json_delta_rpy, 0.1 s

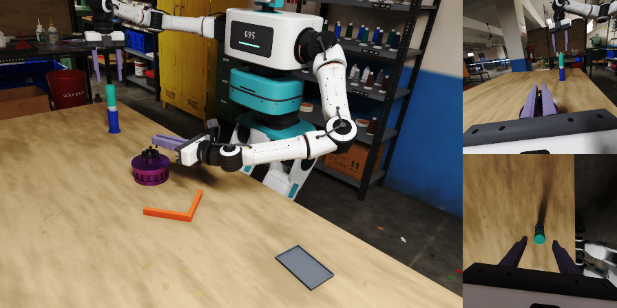R 491 -390 982, -1 0 -100, -97 24 1, 67. L 531 25 894, 29 -95 -7, -96 -30 2, 10. Base. Camera 1010 854 1337, -61 -64 -46, -74 67 6

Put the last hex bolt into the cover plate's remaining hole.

{"left": {"position": {"x": -0.4, "y": -0.7, "z": -1.5}, "grip": 0.00}}
